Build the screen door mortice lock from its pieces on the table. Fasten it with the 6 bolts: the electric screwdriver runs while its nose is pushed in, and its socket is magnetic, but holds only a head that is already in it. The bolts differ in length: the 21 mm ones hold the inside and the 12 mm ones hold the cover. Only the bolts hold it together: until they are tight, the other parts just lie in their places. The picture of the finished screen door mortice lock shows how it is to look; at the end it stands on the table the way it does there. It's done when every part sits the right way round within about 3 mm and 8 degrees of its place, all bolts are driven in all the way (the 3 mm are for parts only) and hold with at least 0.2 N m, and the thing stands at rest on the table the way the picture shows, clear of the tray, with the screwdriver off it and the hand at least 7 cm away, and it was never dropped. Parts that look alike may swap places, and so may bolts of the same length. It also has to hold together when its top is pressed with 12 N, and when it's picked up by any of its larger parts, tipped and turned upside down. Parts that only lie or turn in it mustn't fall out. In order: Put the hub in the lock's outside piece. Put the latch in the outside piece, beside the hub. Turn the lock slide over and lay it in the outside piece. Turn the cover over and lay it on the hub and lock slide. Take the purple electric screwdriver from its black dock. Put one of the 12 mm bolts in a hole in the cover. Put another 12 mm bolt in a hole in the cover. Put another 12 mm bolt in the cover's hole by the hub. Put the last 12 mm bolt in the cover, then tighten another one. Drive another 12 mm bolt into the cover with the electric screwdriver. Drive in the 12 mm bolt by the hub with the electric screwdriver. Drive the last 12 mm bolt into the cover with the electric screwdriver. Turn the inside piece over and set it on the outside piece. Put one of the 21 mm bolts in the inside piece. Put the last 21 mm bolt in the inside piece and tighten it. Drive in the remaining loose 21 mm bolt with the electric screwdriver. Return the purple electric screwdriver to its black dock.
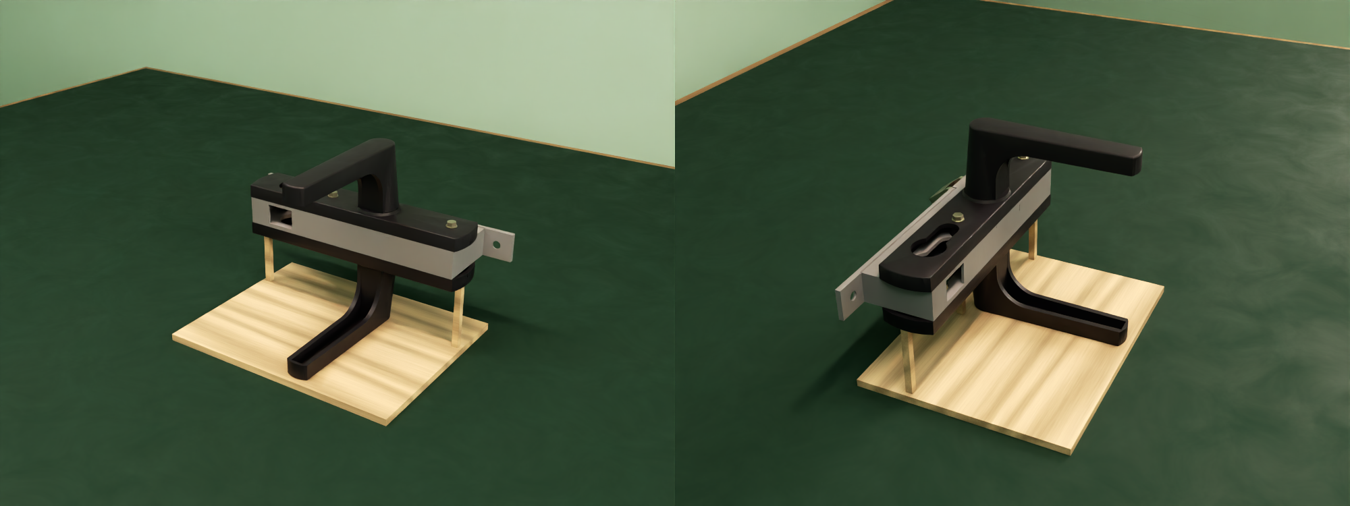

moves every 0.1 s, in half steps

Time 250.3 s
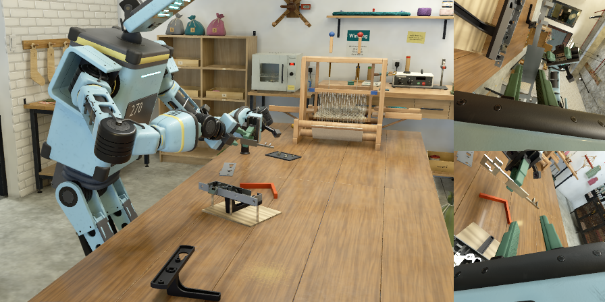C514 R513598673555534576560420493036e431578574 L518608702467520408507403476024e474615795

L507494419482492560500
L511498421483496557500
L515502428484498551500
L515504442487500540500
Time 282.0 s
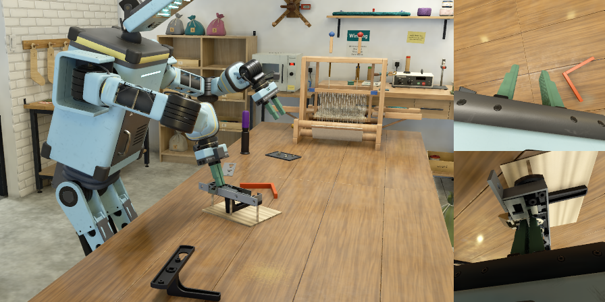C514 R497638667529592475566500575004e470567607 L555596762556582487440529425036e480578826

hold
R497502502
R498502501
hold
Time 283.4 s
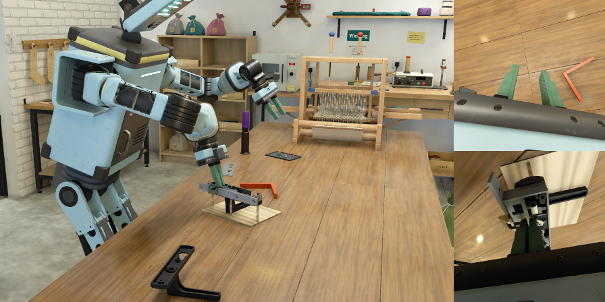C514 R497639667529592475565500576003e470567608 L555596762556582487440529425036e480578826

hold
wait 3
Re498512497
hold
hold
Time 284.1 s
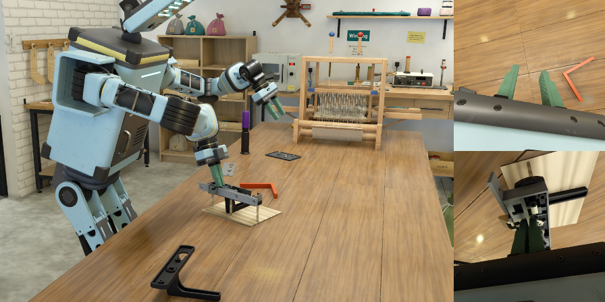C514 R497639667529592475565500576003e469569607 L555596762556582487440528425036e480579826

hold
hold
R500502500
R498500501501502502500
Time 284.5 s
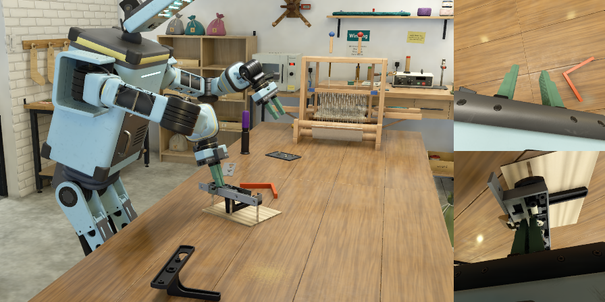C514 R497639667529593475565500576003e469569607 L555596762556582487440529425036e480579826

R498500501502502503500
hold
R498500501504500502500
R498500501505500504500
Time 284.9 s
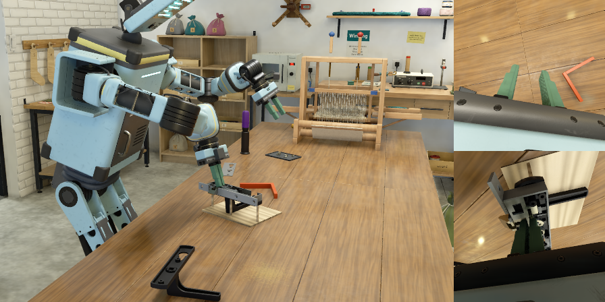C514 R497639667527593477566500575003e469569607 L555596762556582487440529425036e480579826

R498500501503500505500
R498502501503498505500
R498502501503496505500
R498500501504496502500
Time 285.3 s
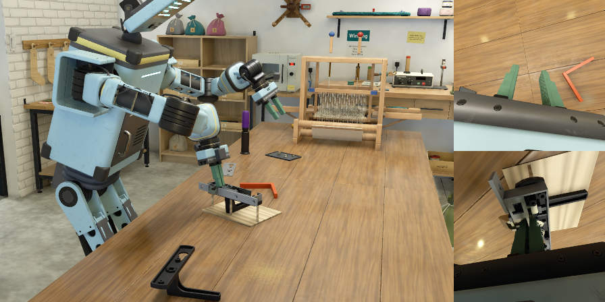C514 R497639668524595479565500576003e469569606 L555596762556582487440529425036e480579826

R498500501504496502500
R498500501502496503500
R498500501502498503500
R497500499502502503500
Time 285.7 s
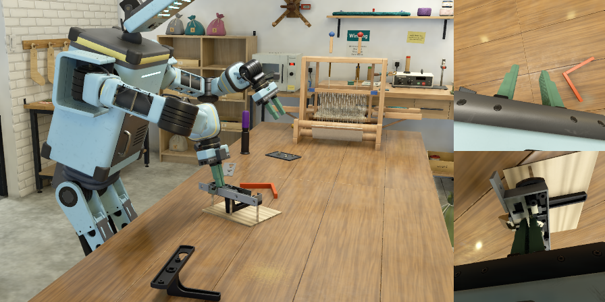C514 R497639668523595481564500577004e468568605 L555596762556582487440529425036e480579826

hold
R497500499500502500500
hold
hold
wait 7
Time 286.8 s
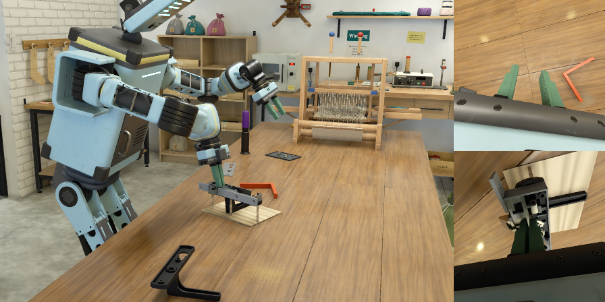C514 R497639667523596481565500576003e468569605 L555596762556582487440529425036e480579826

R498500501500500500515
R498500501500500500506
hold
hold
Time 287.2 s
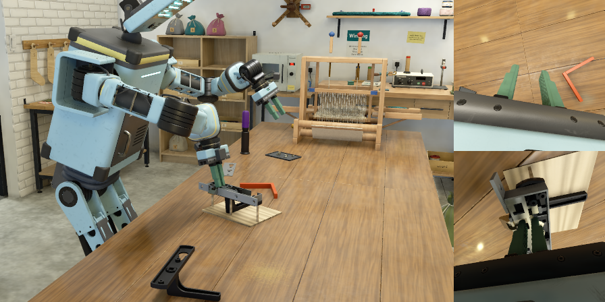C514 R497639668523596481565500576009e468569605 L555596762556582487440529425036e480579826

hold
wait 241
R500498500 L497506499501502502540
R500492500 L491516501506508506540
R499480498500502500500 L484534500511516510540
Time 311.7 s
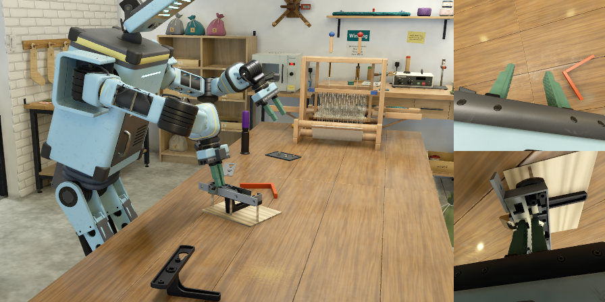C514 R497639668523596481565500576009e468568605 L555598762554583487438529427057e480579826

R499466494501504502500 L476552498515522514535
R500456484503510501500 L467570499520530518500
R498448469506520499500 L460584499525538522500
R496446451511532498500 L453592500527542526500
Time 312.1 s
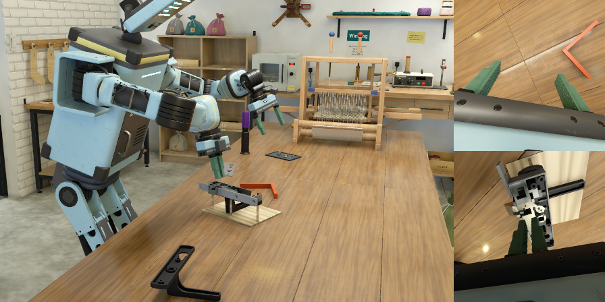C514 R497630664521596482571498570009e466564600 L548612762540591489420529447092e479580826

R494448431516546500500 L451592496524546528500
R490454417517556501500 L451592496521546527500
R490458408517562501500 L453592495519546528500
R489460404516564500500 L456588496515544529500
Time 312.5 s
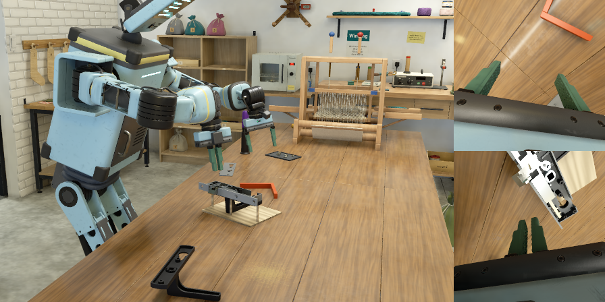C514 R495619647515598487592491537009e454560585 L537632761517598495403516482092e479585823

R491460403516566500500 L461576498511540526500
R489460404515566502500 L468560498508532521500
R488460405515566505500 L481540500505520513500
R487460403512566504500e427476460 L488522500504512507500
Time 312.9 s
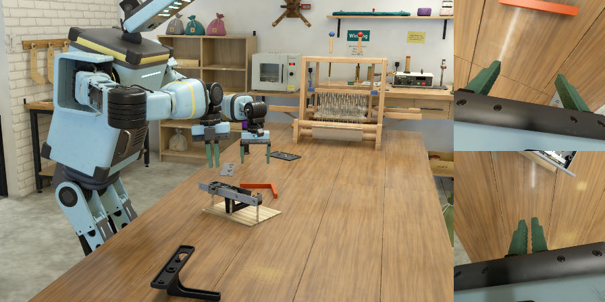C514 R492610626508599493599491487009e437557572 L531645761501600499400501507092e480588820

R489460404512566504500 L493512500502506503500
R491462410510564506500
R491468422509556507500 L500504500
R494472439506542506500 L503500501500500500500
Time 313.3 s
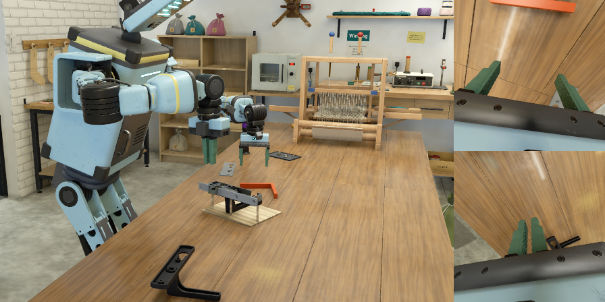C514 R490602607502600498582497443009e424553566 L530647760500600500400500509092e480589819

R496482458505528504500
R497490476501518502500
R497496488
R499498494500504500500
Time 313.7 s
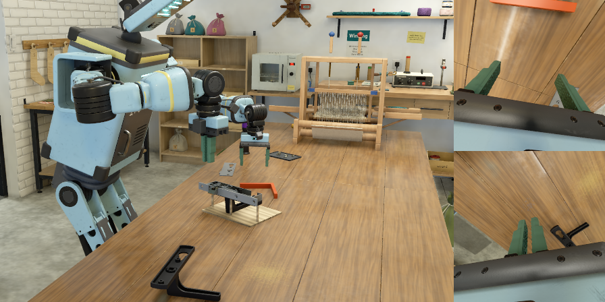C514 R489599601500600500573500432009e421552565 L530647761500600500400499510092e480589819

hold
hold
hold
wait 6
B497503500
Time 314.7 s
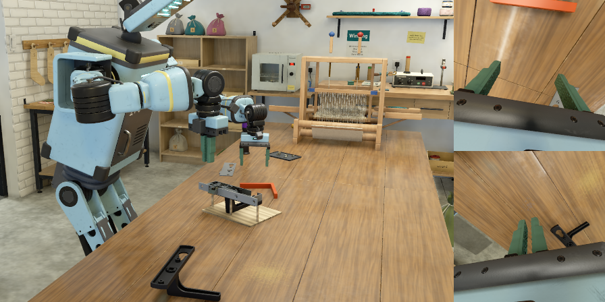C514 R489599600501600500572500431009e421552565 L530647761500600500400500509092e480589819

B490509500
B482517500
L496498505 B476523500
R497496507 B470528500
